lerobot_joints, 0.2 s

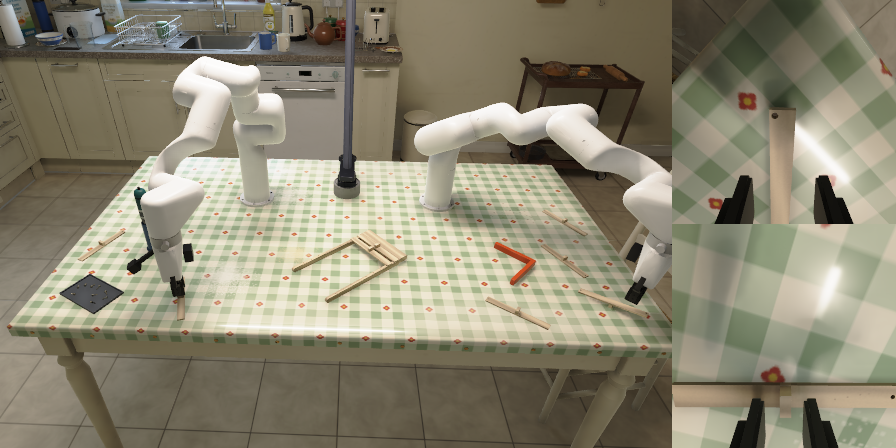R joints 9 30 -23 110 16 43 49, 594 -445 51, 0 -1 -100, -95 -30 0, 24. L joints -38 57 -1 53 1 71 9, 602 756 86, -3 -2 -100, 74 -67 0, 38. Camera 1507 12 891, -82 -3 -57, -4 100 1
{"right_j1.pos": 8.9, "right_j2.pos": 30.3, "right_j3.pos": -22.8, "right_j4.pos": 109.7, "right_j5.pos": 16.3, "right_j6.pos": 42.9, "right_j7.pos": 49.5, "right_grip.pos": 27, "left_j1.pos": -37.9, "left_j2.pos": 57.2, "left_j3.pos": -0.6, "left_j4.pos": 53.3, "left_j5.pos": 0.9, "left_j6.pos": 71.5, "left_j7.pos": 9.1, "left_grip.pos": 43}

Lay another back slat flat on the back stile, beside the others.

{"right_j1.pos": 8.5, "right_j2.pos": 31.6, "right_j3.pos": -22.1, "right_j4.pos": 110.1, "right_j5.pos": 17.1, "right_j6.pos": 41.3, "right_j7.pos": 49.0, "right_grip.pos": 27, "left_j1.pos": -37.9, "left_j2.pos": 57.2, "left_j3.pos": -0.6, "left_j4.pos": 53.3, "left_j5.pos": 0.9, "left_j6.pos": 71.5, "left_j7.pos": 9.1, "left_grip.pos": 43}
